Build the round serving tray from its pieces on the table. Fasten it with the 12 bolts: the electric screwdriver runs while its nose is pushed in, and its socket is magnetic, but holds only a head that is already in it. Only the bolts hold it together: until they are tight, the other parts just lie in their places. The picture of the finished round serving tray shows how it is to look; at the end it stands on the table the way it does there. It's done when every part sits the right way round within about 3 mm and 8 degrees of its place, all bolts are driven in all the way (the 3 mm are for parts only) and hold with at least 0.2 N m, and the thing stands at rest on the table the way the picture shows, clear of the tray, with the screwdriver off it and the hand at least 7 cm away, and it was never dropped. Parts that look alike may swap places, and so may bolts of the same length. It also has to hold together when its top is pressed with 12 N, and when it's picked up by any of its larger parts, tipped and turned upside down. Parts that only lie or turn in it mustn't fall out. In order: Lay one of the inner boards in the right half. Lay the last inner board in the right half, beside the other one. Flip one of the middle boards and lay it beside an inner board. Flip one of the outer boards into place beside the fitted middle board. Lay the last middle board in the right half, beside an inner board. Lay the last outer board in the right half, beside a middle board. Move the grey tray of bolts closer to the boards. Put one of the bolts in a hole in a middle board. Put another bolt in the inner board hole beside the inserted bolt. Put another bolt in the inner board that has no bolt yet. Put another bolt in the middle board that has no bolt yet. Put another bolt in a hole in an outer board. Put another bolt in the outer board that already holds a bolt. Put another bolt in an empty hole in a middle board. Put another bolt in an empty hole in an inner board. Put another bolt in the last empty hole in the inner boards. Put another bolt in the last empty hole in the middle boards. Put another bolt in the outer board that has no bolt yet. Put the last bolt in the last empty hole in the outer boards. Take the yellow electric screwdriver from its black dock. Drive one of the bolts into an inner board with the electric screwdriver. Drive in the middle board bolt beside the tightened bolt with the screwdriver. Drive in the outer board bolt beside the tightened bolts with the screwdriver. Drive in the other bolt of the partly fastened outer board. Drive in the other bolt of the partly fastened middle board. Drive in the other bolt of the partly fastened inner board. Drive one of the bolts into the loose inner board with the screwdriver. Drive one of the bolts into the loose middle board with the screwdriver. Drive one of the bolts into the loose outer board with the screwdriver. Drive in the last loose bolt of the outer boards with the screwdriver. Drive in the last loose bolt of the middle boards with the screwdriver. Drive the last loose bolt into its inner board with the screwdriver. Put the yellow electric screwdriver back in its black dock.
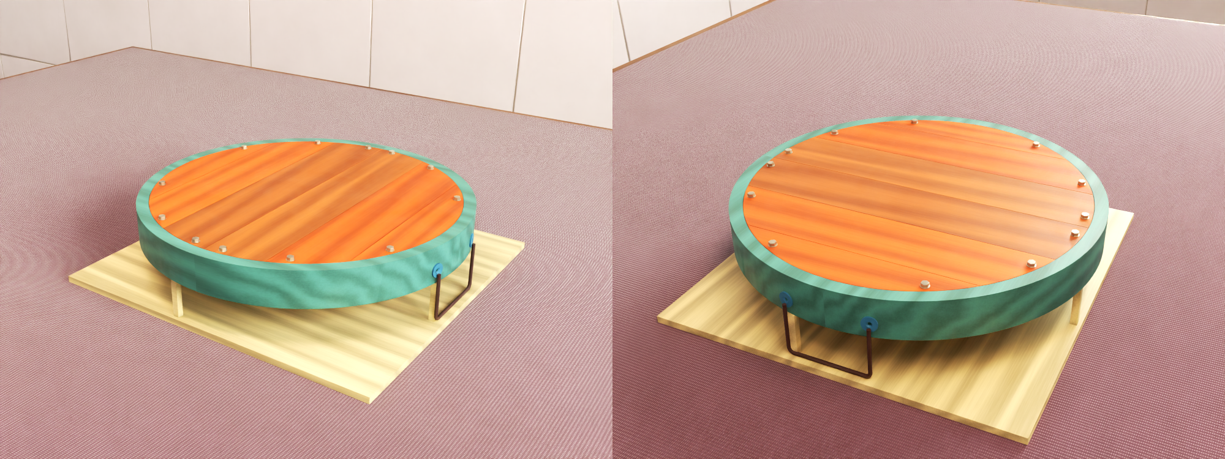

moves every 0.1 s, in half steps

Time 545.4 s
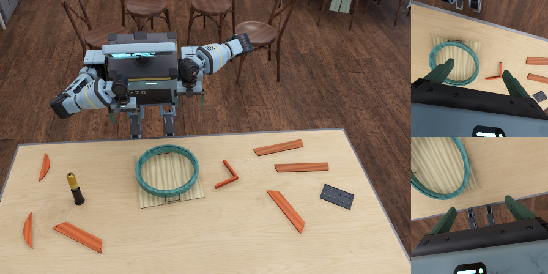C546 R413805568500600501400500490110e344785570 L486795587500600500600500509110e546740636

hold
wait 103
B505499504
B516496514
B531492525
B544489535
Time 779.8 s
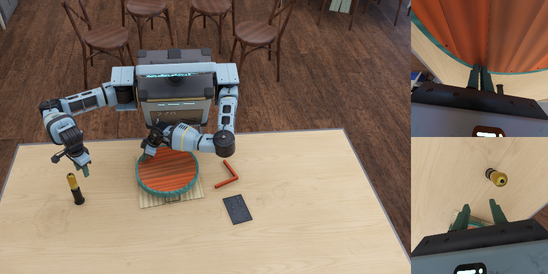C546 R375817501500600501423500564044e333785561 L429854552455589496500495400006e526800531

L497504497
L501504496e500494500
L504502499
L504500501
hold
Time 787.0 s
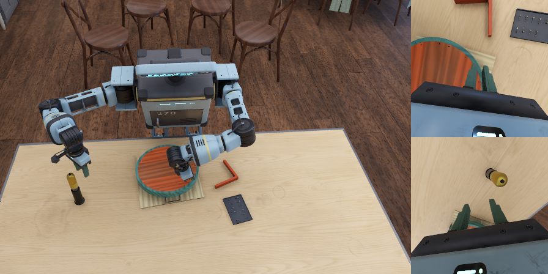C546 R375817501500600501423500564044e333785561 L495847519535590525529515405013e546780531

L596506450504496472500e503468503
L595504448505494474500e501474504
L593506448502494472500
L592510451502496472500
L593512453502498472500
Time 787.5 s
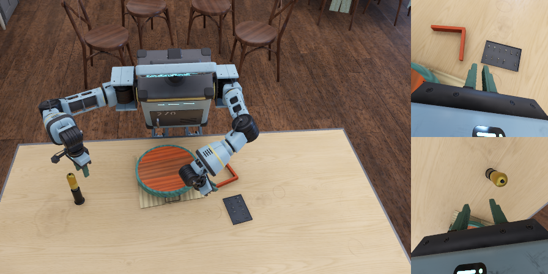C546 R375817501500600501423500564044e333785561 L521848505555578531537510408013e547777531

L591514455502498470500e493516498
L588518458502496470500
L583524457500498471500
L578534461501500475500
L566546469499500484500
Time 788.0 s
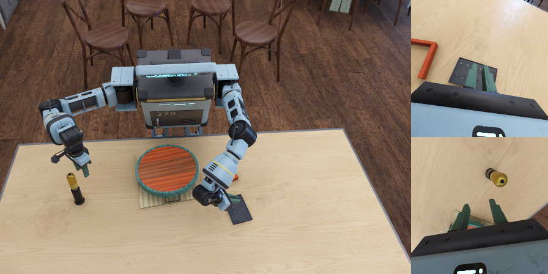C546 R375817501500600501423500564044e333785561 L545854493572560534541502409013e544785530

L550556477500500492500
L531560485
L514560490
L505552495
L500542500
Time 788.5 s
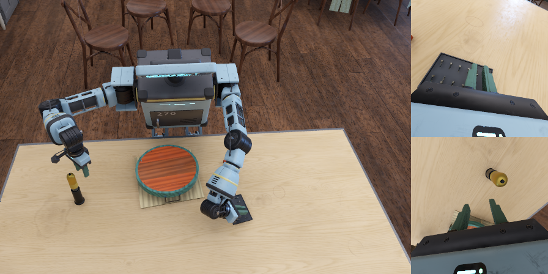C546 R375817501500600501423500564044e333785561 L553869489574557535542501409013e541799531

L498530501
L498520501
L499510498
hold
hold
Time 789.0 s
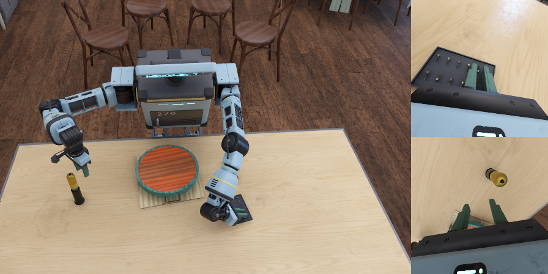C546 R375817501500600501423500564044e333785561 L553873489574557534542500409013e539803531

L499504502
hold
hold
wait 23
L500504500501500502487
hold
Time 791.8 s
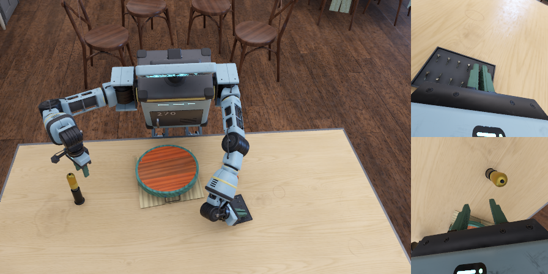C546 R375817501500600501423500564044e333785561 L553873489574557534541501409006e539803531

hold
hold
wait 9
L499486502
L499460502
L490436503498500509500e532434497
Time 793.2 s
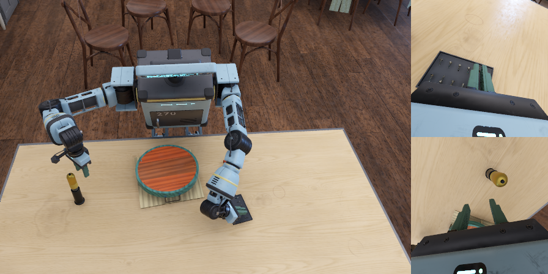C546 R375817501500600501423500564044e333785561 L553867489574558534541501409006e541799531

L478426510498502521500
L461430517498502530500
L443446525499502534500
L425458530498504536500
L414468533496506537500e530460510
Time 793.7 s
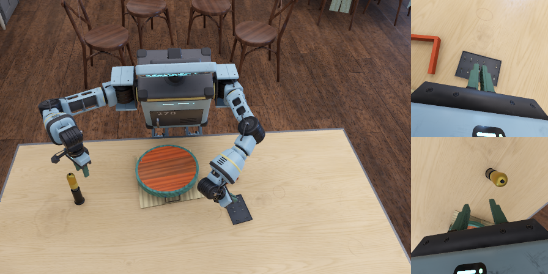C546 R375817501500600501423500564044e333785561 L538852495555579529536509407006e554781533

L407474537495506535500
L403480538497506534500
L400484537497506532500
L401492539494504531500e498492501
L399494539494504531500
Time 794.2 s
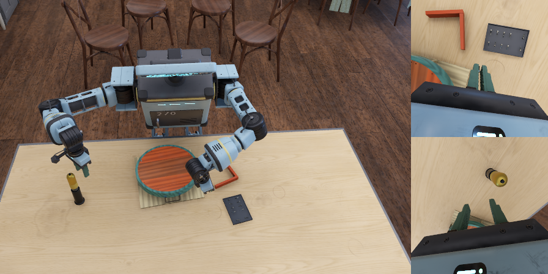C546 R375817501500600501423500564044e333785561 L511847506530593522527514405006e557776534

L398494537494506529500
L401498539496506528500e484504494
L398496537495506526500
L398496537493506527500
L399496539493506527500
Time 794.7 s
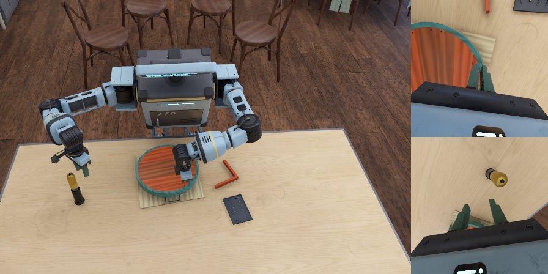C546 R375817501500600501423500564044e333785561 L483846516507599515517514402006e552777532

L401498539493506527500e471506492
Re500498500 L401498539491506526500
L399498541491506526500
L399496541491506527500
L402504543489508528500
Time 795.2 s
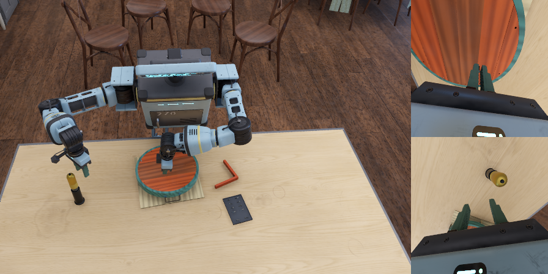C546 R375817501500600501423500564044e333785561 L456845527483598507509509401006e542779530

L403504538487508529500
L408506535489506528500
L417506530489506526500
L432508524488506524500
L445514520490504522500e477516500
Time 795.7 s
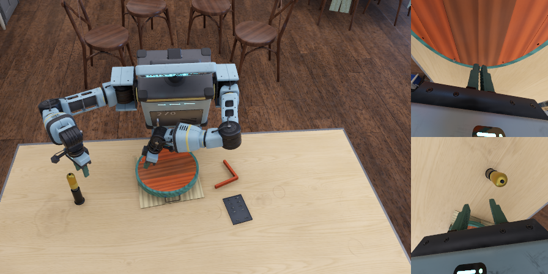C546 R375817501500600501423500564044e333785561 L433847536460592498502499400006e531785529

L459520516492502515500
L470524513496502507500
L481526507
L492522500
L499516498
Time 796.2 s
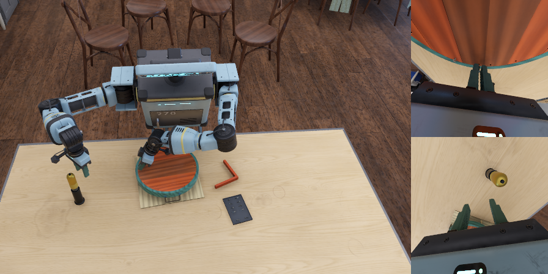C546 R375817501500600501423500564044e333785561 L427853538456590496501496400006e527789530

hold
hold
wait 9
L498502501
L496504501
L496504501
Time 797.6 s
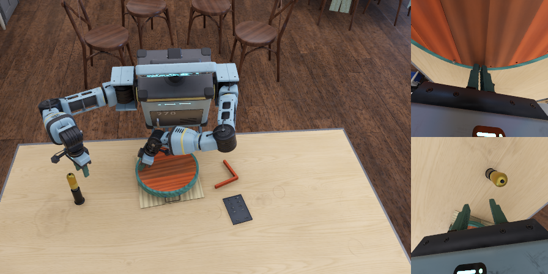C546 R375817501500600501423500564044e333785561 L427854538456590496501496400006e526790530

L498504501
hold
L504502499
L504502501
L504502501
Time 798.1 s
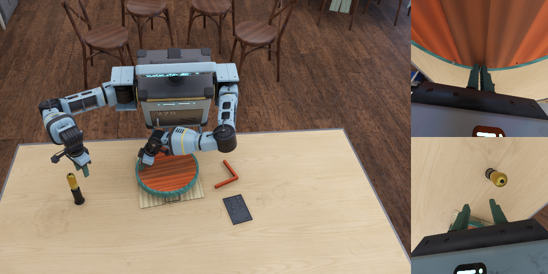C546 R375817501500600501423500564044e333785561 L427854538455589496501496400006e527790530

L503502503
L501502504
L497502505
L495504505
L494502502
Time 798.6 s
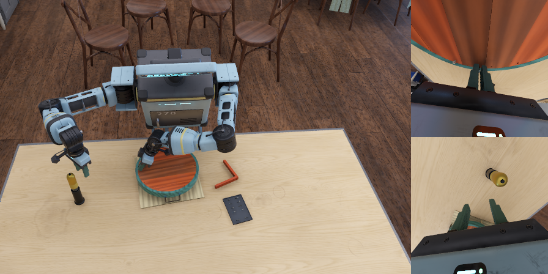C546 R375817501500600501423500564044e333785561 L427855538456590495501496400006e526790530

L496502501
L498502501
L500502500
hold
L502500501
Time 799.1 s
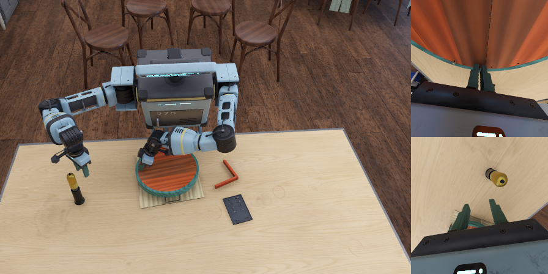C546 R375817501500600501423500564044e333785561 L427855538456590496501496400006e526791530

L501500502
hold
L498502501
L498504501
hold
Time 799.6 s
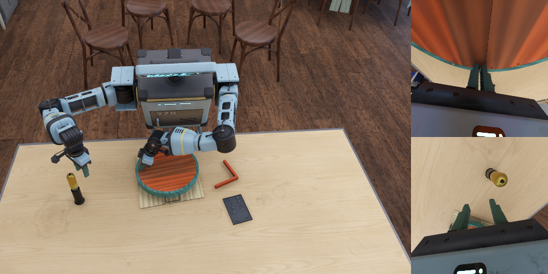C546 R375817501500600501423500564044e333785561 L427855538456590496501496400006e526791530

L500500500
hold
hold
hold
hold
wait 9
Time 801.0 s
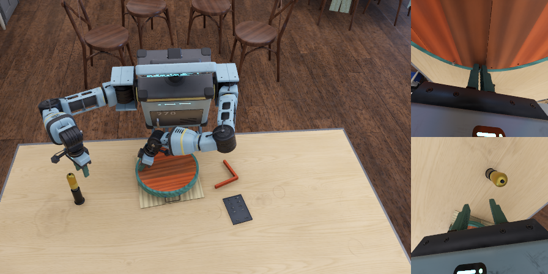C546 R375817501500600501423500564044e333785561 L427855538456590496501496400006e526791530

hold
hold
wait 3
L500500500500500500514
L500500500500500500507
hold
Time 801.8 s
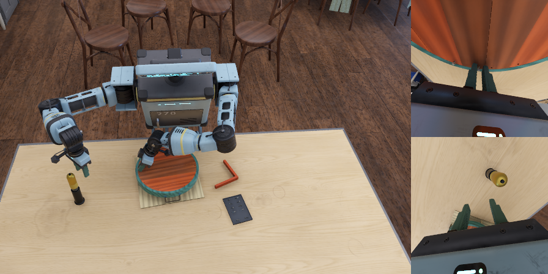C546 R375817501500600501423500564044e333785561 L427855538456590496501496400013e526791530

hold
L502496499499500498500
L506480498502498493500
L513468496504498486500
L530472489508496477500
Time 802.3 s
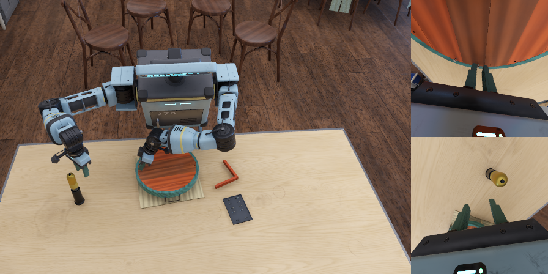C546 R375817501500600501423500564044e333785561 L429851538461592497502497400013e525788530

L546478485510494470500
L559484481511494466500e498462501
L573490477510494464500
L584492474510494464500
L591492470508492464500
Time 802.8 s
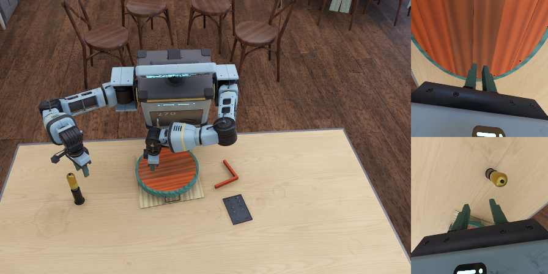C546 R375817501500600501423500564044e333785561 L446847533491599505508506400013e527779530

L601494467508492464500e530476502
L607496465508494464500
L607498465507494467500
L605502468505494467500e532488503
Re500502500 L605506468505494467500
